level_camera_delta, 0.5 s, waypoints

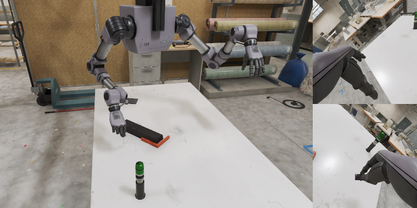R -178 699 1002, 2 100 0, 41 -1 -91, 0, tips 14 42 125, 21 52 126, 5 44 68, -12 41 61, -27 39 55. L 513 371 1154, 0 100 0, -10 0 100, 96, tips 15 12 123, 26 -105 124, 5 -106 125, -16 -106 122, -40 -102 103. Base. Camera 831, 1 45 89, 100 -2 0

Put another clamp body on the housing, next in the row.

R503498509500493500500t501504498i500495499m500500500r500500501l500500500 L500500500
